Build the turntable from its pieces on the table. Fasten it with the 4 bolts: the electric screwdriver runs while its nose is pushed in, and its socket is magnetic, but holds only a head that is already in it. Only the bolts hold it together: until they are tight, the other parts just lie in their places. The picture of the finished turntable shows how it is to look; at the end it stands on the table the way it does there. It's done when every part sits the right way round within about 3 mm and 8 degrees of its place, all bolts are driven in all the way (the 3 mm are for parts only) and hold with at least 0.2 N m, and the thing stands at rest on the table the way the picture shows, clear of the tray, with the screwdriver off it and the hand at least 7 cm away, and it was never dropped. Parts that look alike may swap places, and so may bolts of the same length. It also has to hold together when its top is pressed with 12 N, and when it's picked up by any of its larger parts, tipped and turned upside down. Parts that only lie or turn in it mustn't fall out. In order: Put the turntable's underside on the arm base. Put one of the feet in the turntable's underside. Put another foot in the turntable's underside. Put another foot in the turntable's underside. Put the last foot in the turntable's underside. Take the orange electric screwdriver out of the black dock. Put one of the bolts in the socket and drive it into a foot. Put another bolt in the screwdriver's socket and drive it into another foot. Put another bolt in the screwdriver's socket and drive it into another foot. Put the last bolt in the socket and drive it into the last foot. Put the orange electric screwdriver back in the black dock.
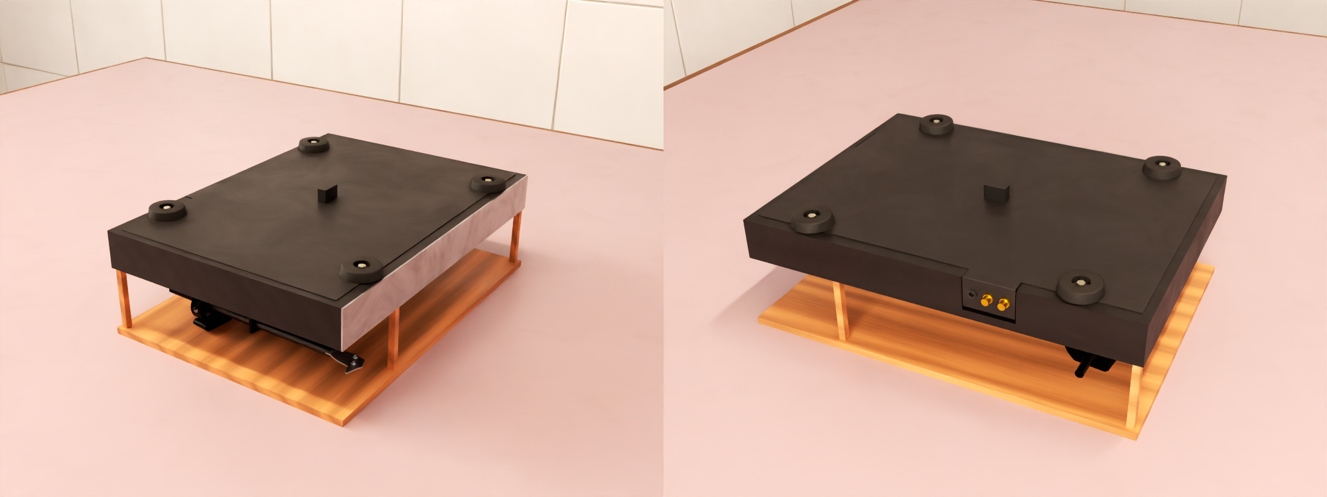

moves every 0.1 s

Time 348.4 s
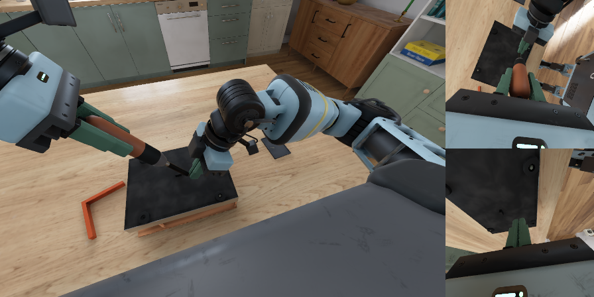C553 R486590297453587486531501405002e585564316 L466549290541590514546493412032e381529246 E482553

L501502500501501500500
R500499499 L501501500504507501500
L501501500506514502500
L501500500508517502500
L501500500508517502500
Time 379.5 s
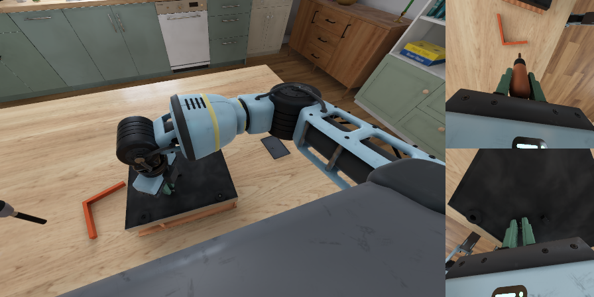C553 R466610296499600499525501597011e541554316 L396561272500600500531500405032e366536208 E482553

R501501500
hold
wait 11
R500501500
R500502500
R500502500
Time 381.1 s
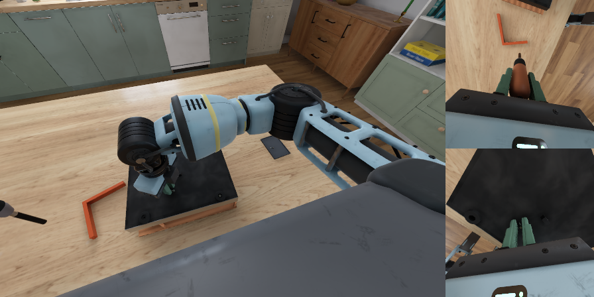C553 R466611296499600500525501597011e541554316 L396561272500600500531500405032e366536208 E482553

hold
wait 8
R500501500
hold
R499501499
hold
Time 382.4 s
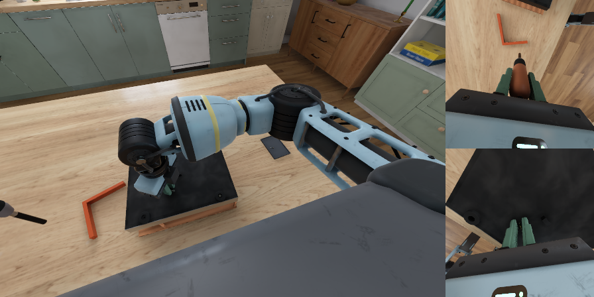C553 R466611296499600500525501597011e541555315 L396561272500600500531500405032e366536208 E482553

hold
hold
hold
hold
hold
hold
hold
hold
R501500500
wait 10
R500500500500500500489
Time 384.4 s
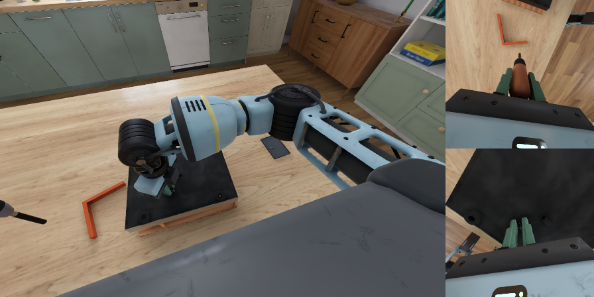C553 R466612296499600500525501597011e541555315 L396561272500600500531500405032e366536208 E482553

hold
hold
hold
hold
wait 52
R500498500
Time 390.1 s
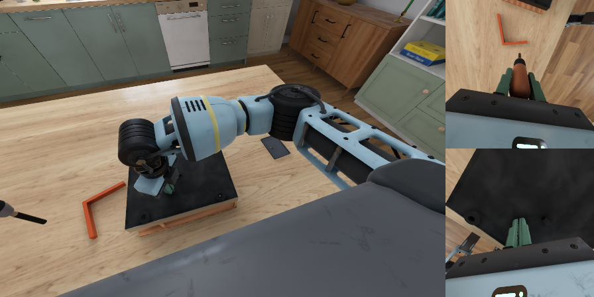C553 R466612296499600500525501597002e541555315 L396561272500600500531500405032e366536208 E482553

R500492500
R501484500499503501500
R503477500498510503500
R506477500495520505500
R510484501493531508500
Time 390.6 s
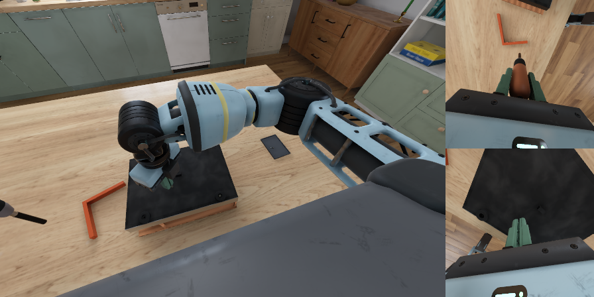C553 R467602296493600496545507589003e544552317 L397561272500600500531500405032e366536208 E482553

R512490501491538510500
R512493501489539511500
R512493501488539510500 L505497501500500499500
R513493501486539509500 L515495503501499497500
R513492501483538509500 L527493507502498495500
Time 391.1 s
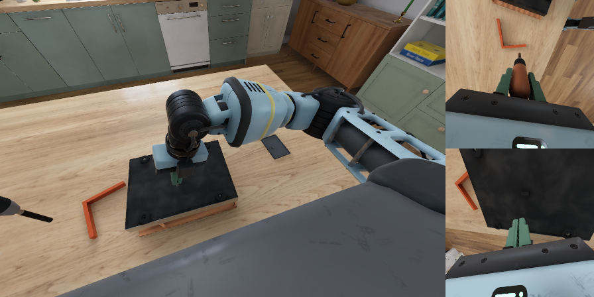C553 R474598297468594488588534533002e564559319 L401560273503600501532500405032e366536209 E482553

R513493501482537508500 L539492510502497493500e503495518
R512493500480536507500e535517495 L548489512503497491500
R512493500478536507500 L551487513503496490500e505494526
R513494500476535506500 L551487513502496490500
R512489502475533506500 L552484514503496490500
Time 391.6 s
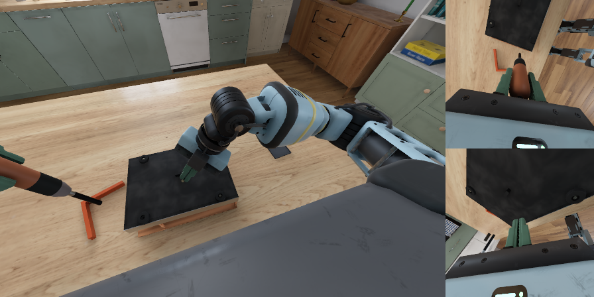C553 R481592297446582482579543457002e583567315 L427553279519598507538499408032e369532222 E482553

R512492501473532505500 L552487514503496489500
R512493500471531504500 L551489514502496489500
R512492500470529504500e532509484 L550489513502496489500e512494527
R512492501470527504500 L550490512502497489500
R507496500475522504500 L545491511502497491500
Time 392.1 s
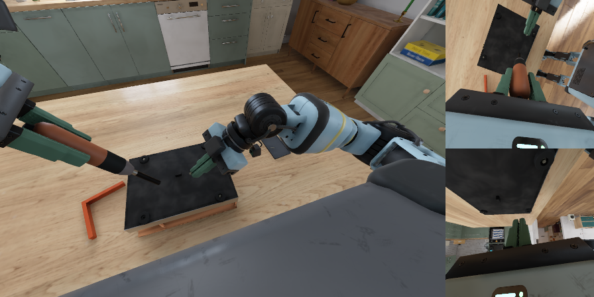C553 R487588297428565476539509408002e600573308 L454548286537592512543494410032e375530238 E482553

R496505497485514502500 L535493509502497493500
R490507496494506501500 L522494506502498495500
R493505497 L509496502
hold
L500499500500500499500
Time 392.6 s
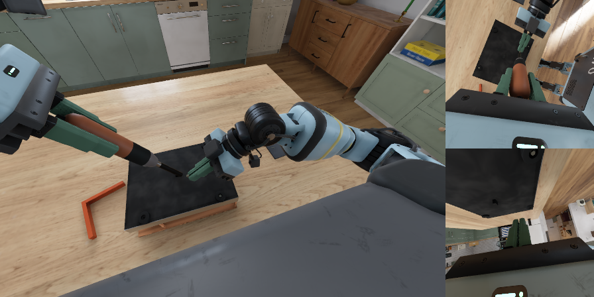C553 R485591296425562477530501405002e601577305 L462546288542589515545493411032e379529244 E482553

R500500500
hold
L499499500
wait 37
L501500500
L504505503
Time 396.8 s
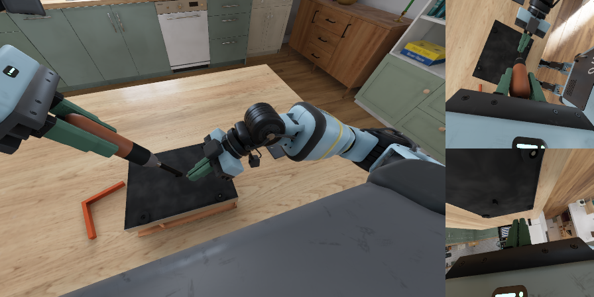C553 R485591296425562477531501405002e600577305 L462546288543589514545493411032e379530244 E482553

L507509505
L506507504
R501499500 L502502501
hold
L500499499
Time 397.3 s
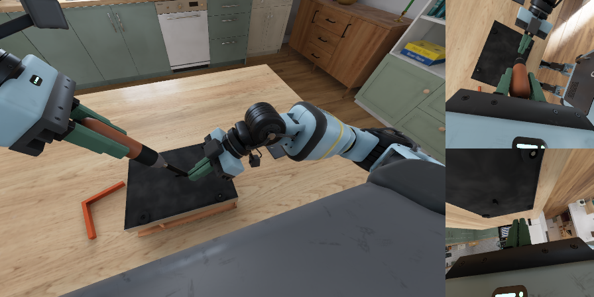C553 R485590296425562477531501405002e601577305 L464549290543589514545493411032e380531245 E482553

hold
hold
hold
hold
hold
hold
hold
hold
hold
hold
hold
hold
hold
hold
hold
L501499500
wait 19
L501500500
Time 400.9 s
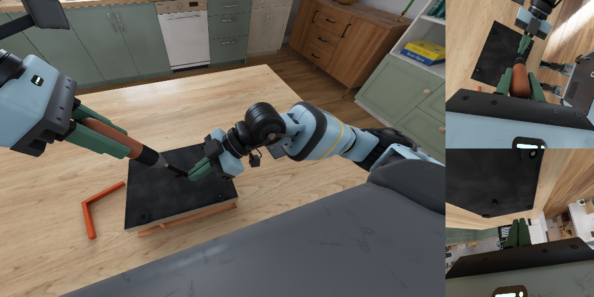C553 R485590296425562477531501405002e601577305 L465549290543589514545493411032e380531246 E482553

L502500500
L502501500
L501501500
L501502500
R499499500 L501502501
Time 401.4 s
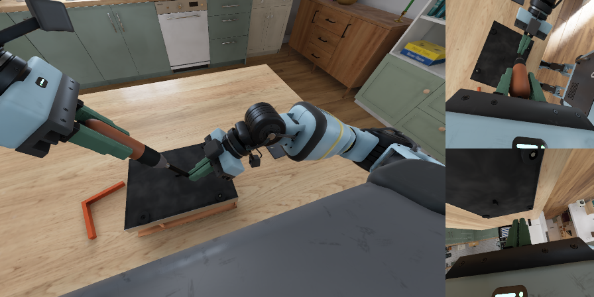C553 R485591296425562477531501405002e601577305 L465550290543589514545493411032e380531246 E482553

L501503501
L502503500
L502504500
L502504500
hold
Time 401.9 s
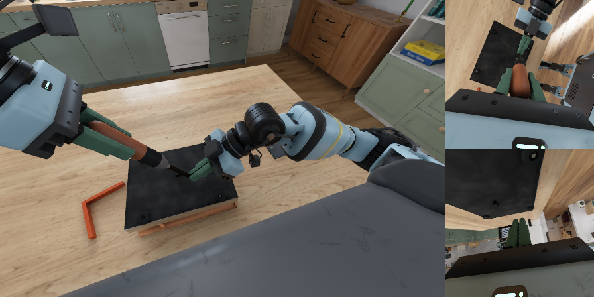C553 R485591296426563477531501405002e600577305 L466551290543589514545493411032e380532246 E482553

L501503500
L501504500
L502504500
R499498499
R500500500500500500500 L500499500
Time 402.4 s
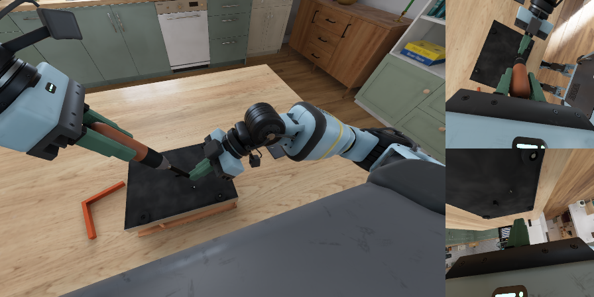C553 R485591296426563477530501405000e601577305 L466552290542590514545493411032e381532247 E482553

hold
hold
hold
hold
hold
hold
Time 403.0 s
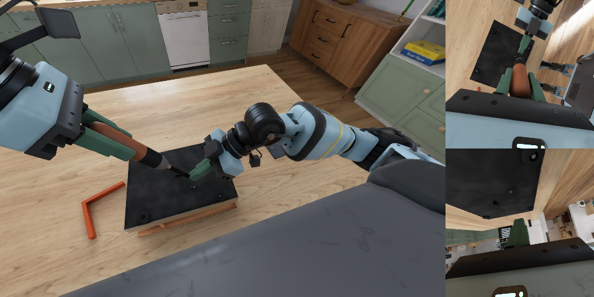C553 R485591296426563477531501405000e600577305 L466552290542589514545493411032e380532246 E482553

R500499500500500500514
hold
hold
hold
hold
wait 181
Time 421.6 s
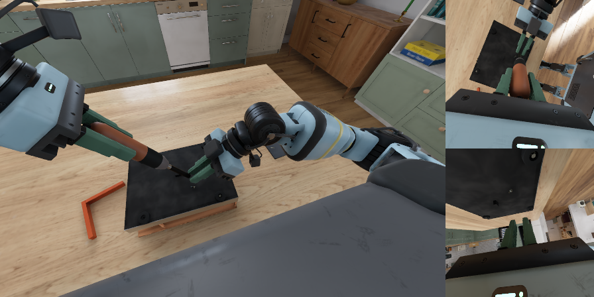C553 R485591296426563477531501405014e600577305 L466552290543589514545493411032e380532246 E482553

R502498501 L499496499
R507494502 L496491498
R511492503505496500497 L487490496500500502500
R511493504513488499500 L473494492500501504500
R506497503521480497500 L461499489499502506500
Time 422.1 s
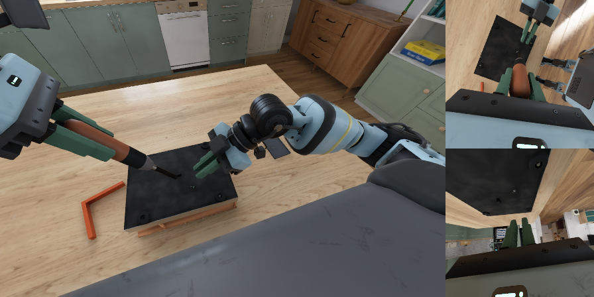C553 R489588298429567477541513410011e602573306 L457549287539591514545494411032e378531243 E482553

R499503501529474496500 L453505488498503508500
R495507500532469495500 L450508487498504510500
R494509500531467494500 L450509485498504510500
R494508500529465494500 L451509485498504510500e487501469
R494508500527464494500e471484514 L451509486498504510500
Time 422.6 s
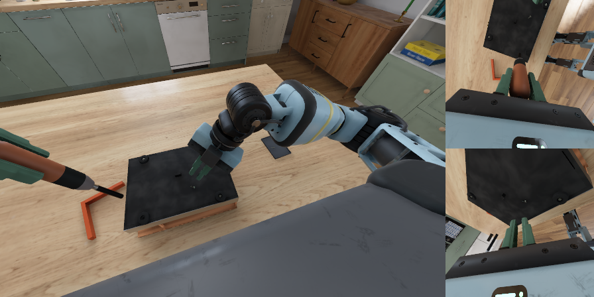C553 R487591298449584482584543467011e590566313 L431553280522597508539498408032e370532227 E482553

R494508500526462493500 L450508486497504510500
R494507500524461492500 L450508486497503510500
R495510499521460491500 L450511487497503510500
R494507500519459491500 L451509489498504510500
R494507500516458490500 L458507490498503508500
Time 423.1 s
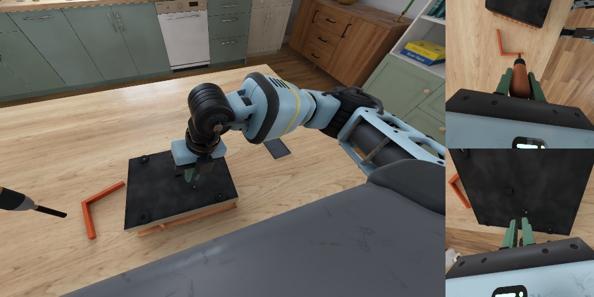C553 R483596298474596491583527549011e574559319 L404559274505600502533501406032e366534212 E482553

R495507500514458489500 L468505492498502506500
R496507501512458489500 L479503495498502505500
R495508501510458488500
R496511501507466490500 L499500500
R497516500504480494500
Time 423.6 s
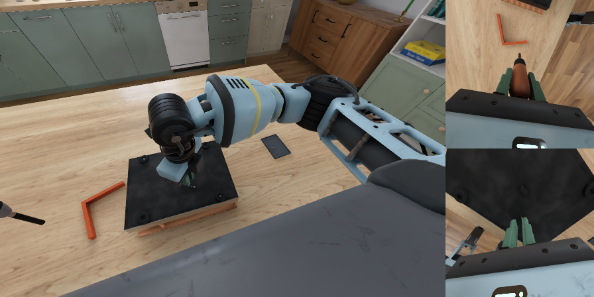C553 R481601298498600498533502594011e557552320 L397560272499600500531500405032e366535208 E482553

R499515499502492498500
R500508499
R500502500
R500500500500500500500
R500500500
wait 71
R500504500
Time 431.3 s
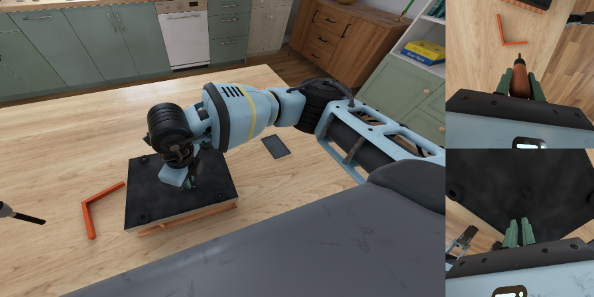C553 R481604298499600499529501596011e556553319 L397560272500600500531500405032e366535208 E482553

R501509501
R501512501
R500512501
R500508500
R500504500
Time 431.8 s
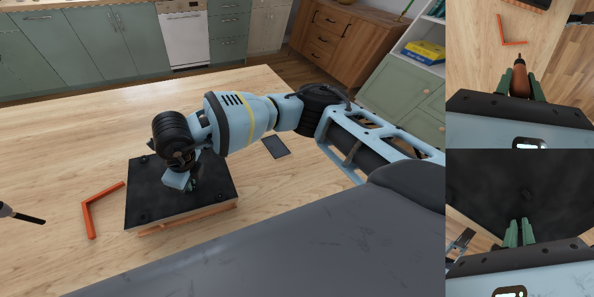C553 R481610298499600499529501596011e556556319 L397560272500600500531500405032e366535208 E482553

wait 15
R500501500
hold
hold
hold
hold
hold
hold
hold
hold
hold
hold
hold
R500501500
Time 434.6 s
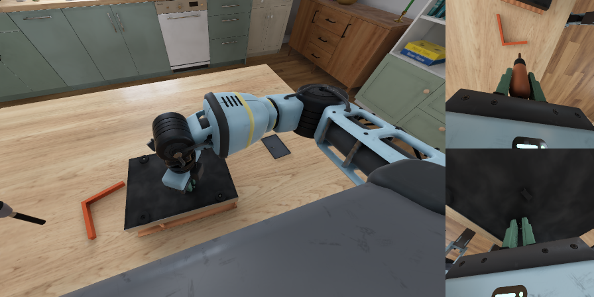C553 R481610298499600499529501596011e556556319 L397560272500600500531500405032e366535208 E482553

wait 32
R499501500
hold
hold
hold
hold
hold
hold
hold
hold
hold
hold
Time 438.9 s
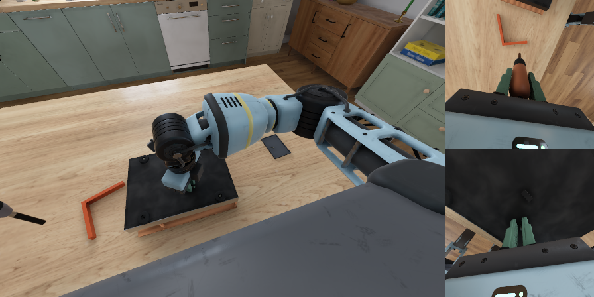C553 R481611298499600499529501596011e556557319 L397560272500600500531500405032e366535208 E482553

R500500500500500500489
hold
hold
hold
hold
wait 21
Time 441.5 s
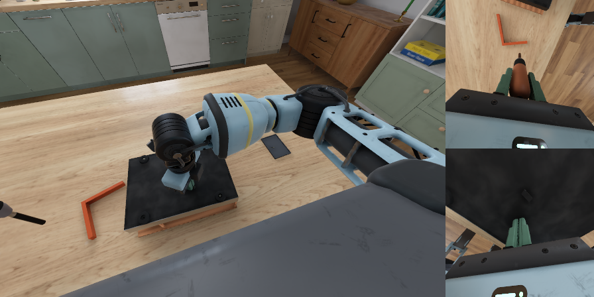C553 R481611298499600499529501596002e556557319 L397560272500600500531500405032e366535208 E482553

R501497500 L504498501501499499500
R501490500 L514496504501499497500
R504483503500503500500 L527493508502498495500
R511479509500510500500 L539491511502497493500
R522481517500518500500 L547490513503497491500e505494523
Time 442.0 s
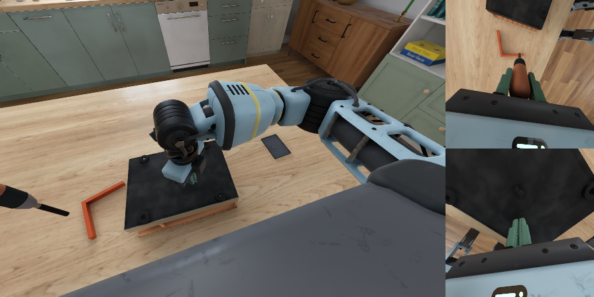C553 R484603301498600500539501592002e558554320 L411558276508600503534500406032e367535214 E482553

R532488526500527500500 L550489513503496490500
R538494531500532500500 L550489513503496490500
R541499531499534499500 L550491512502496489500
R540497532500534500500 L550488512502496489500e509495527
R541498533500534500500 L550488513502496489500
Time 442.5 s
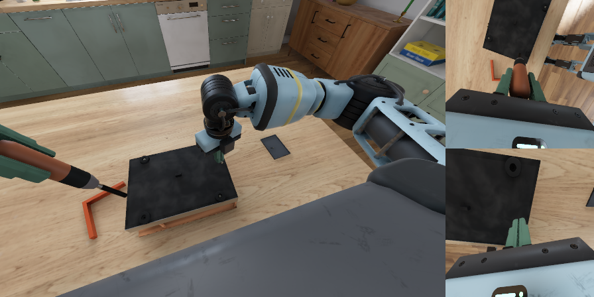C553 R504601318498600500584501554002e580552320 L437553282527596509541497409032e371533228 E482553

R542498533500534500500 L551487514503497490500
R541498533500534500500 L550486514503497490500
R541500532500533499500 L544487512502497490500e513494524
R541499532500533499500 L534490509501497492500
R541501532501534500500e530495489 L522493505501498495500
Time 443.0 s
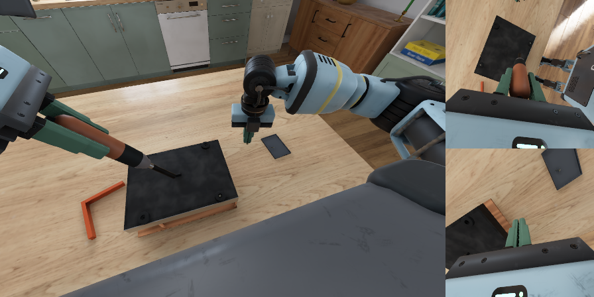C553 R527600335499600501600501493002e600551314 L460546288541590514545493411032e378530242 E482553

R541506533501535500500
R539514532500535500500 L502499501
R536522529500534500500
R534527527500534499500
R534531526500534499500
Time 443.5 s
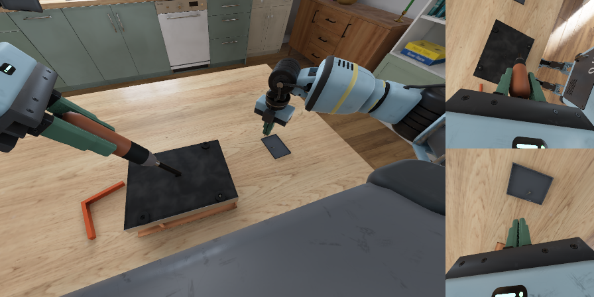C553 R547610352500600501575500433002e611552309 L462546288542590514545493411032e379530244 E482553

R534532525501534500500 L499499500500500499500
R532531525501532500500
R525528520501526500500
R514526512501515500500
R505520505501506500500
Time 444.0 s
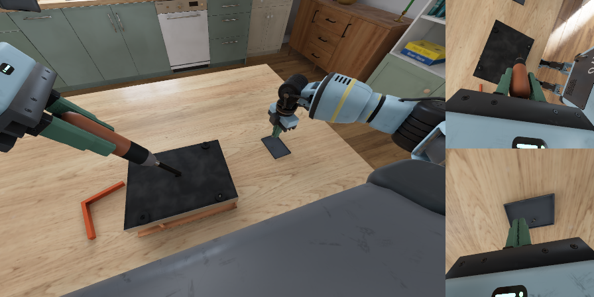C553 R560626361501600501538501408002e613558306 L461546288543589514545493411032e379530243 E482553

hold
R500502500
R500500500
hold
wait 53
R500503500
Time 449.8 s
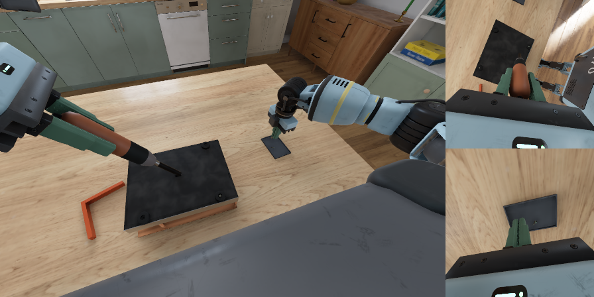C553 R560627362501600502538501407002e613559306 L461546288543589514545493411032e379530243 E482553

R500509500
R500513500
R500513500
R500510500
R500506499
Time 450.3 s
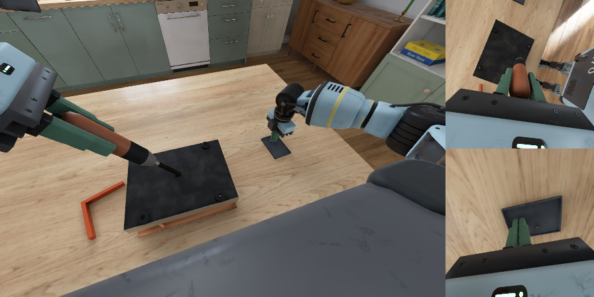C553 R560633362501600502538501407002e612561306 L461546288543589514545493411032e379530243 E482553

R500503500
hold
R500501500
hold
R501501499
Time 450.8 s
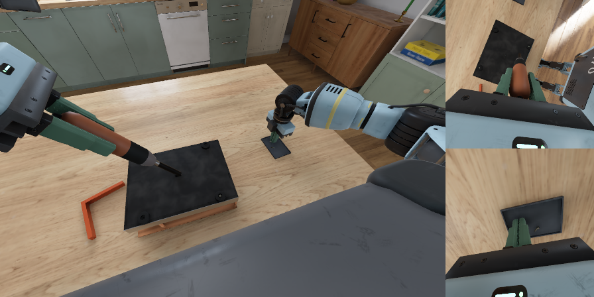C553 R560634362501600502538501407002e611561306 L461546288543589514545493411032e379530243 E482553

hold
hold
R500501500
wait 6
R500501500500500500514
R500501500500500500509
hold
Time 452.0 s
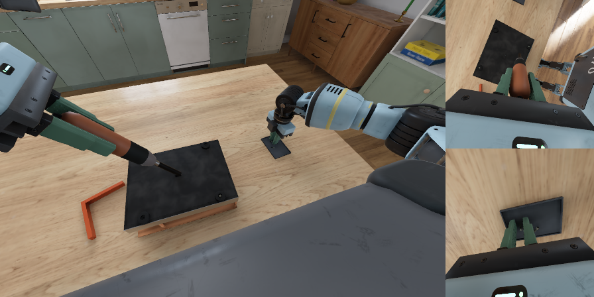C553 R560634361501600502538501407011e612562306 L461546288543589514545493411032e379530243 E482553

hold
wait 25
R500499500
R499498500
R499499500
R499501500
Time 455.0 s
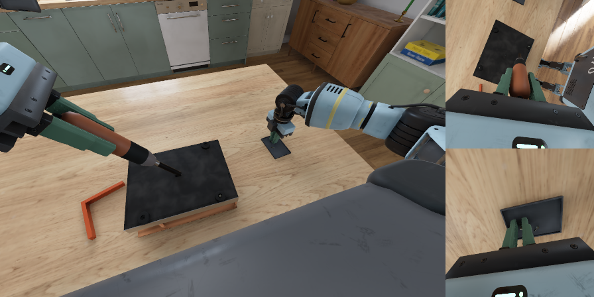C553 R560633362501600502538501407011e611561306 L461546288543589514545493411032e379530243 E482553

hold
R500501500
R500502500
R500502500
R500500500
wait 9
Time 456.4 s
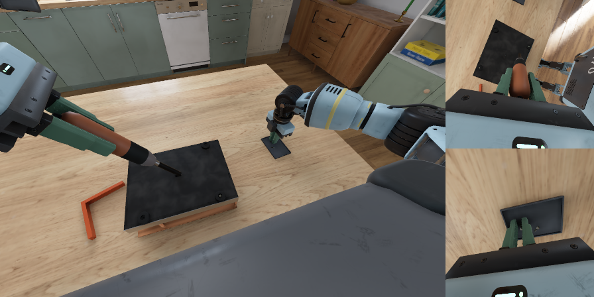C553 R560634362501600502538501407011e611562306 L461546288543589514545493411032e379530243 E482553

R500500500500500500489
hold
hold
hold
hold
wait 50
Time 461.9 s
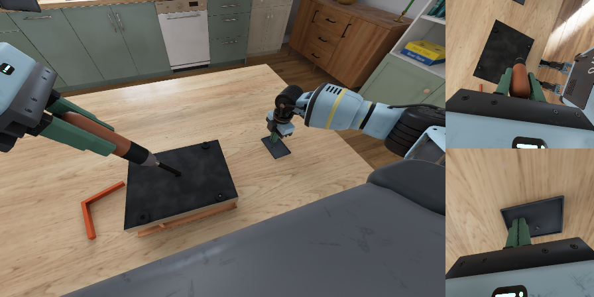C553 R560634362501600502538501407002e611562306 L461546288543589514545493411032e379530243 E482553

R500497500
R500491500
R497482497499500501500
R490474490498501503500
R480472482498501507500
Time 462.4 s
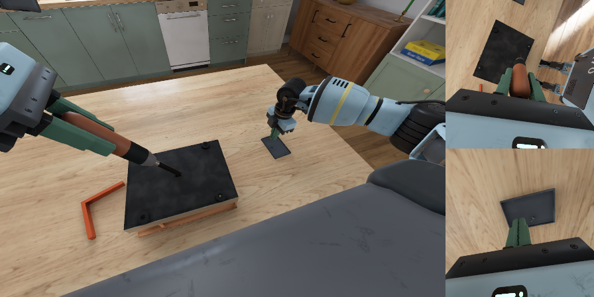C553 R557625359497600500537501407002e613559306 L461546288543589514545493411032e379530243 E482553

R470476473497501510500
R464480467495501512500
R461480465495501514500
R461480466495501514500
R460480466495501514500
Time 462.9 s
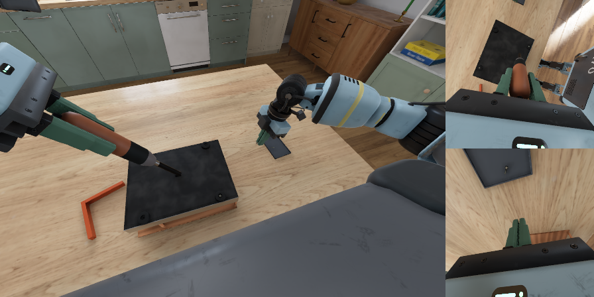C553 R537614341474596493535503406002e616559304 L461546288543589514545493411032e379530243 E482553

R460480465495500514500
R461480465495500514500e500501500
R462480465494501514500
R463479465494501514500
R463479465495501513500
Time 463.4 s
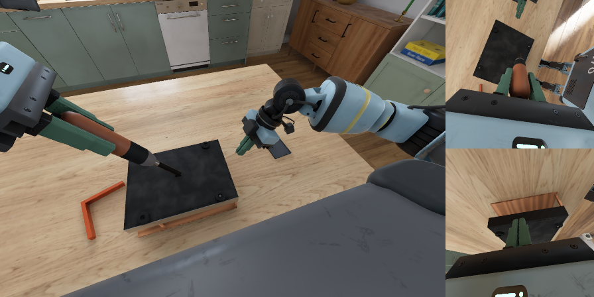C553 R516602322451586485533502406002e616560303 L461546288543589514545493411032e379530243 E482553

R462478466495501513500
R462478466495501514500
R462478466495501514500e489507505
R461479465495500514500
R461479466495500513500
